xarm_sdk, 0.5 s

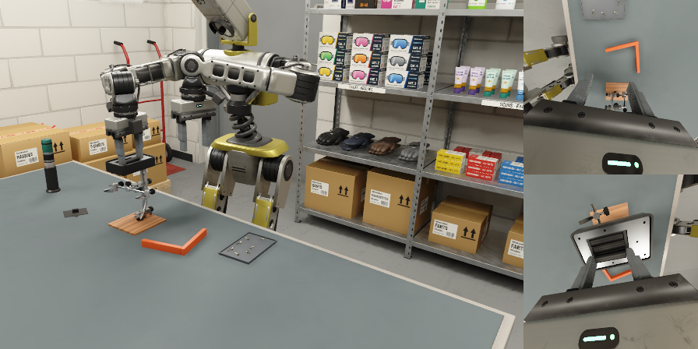R 519 -64 217, -4 1 -100, -100 9 4, 54. L 480 131 275, 0 0 -100, 95 -30 0, 62. Base. Camera 1419 835 595, -83 -44 -33, -48 88 2
right.set_servo_cartesian([519.2, -64.5, 216.6, 177.5, 0.1, -95.0])
right.set_gripper_position(414)
left.set_servo_cartesian([479.8, 131.5, 275.0, -180.0, 0.1, 72.7])
left.set_gripper_position(476)
base.move(0.0, 0.0, 0.0)

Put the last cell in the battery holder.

right.set_servo_cartesian([519.4, -64.8, 212.6, 179.8, -0.2, -95.3])
right.set_gripper_position(357)
left.set_servo_cartesian([480.0, 131.4, 274.8, -180.0, 0.0, 72.9])
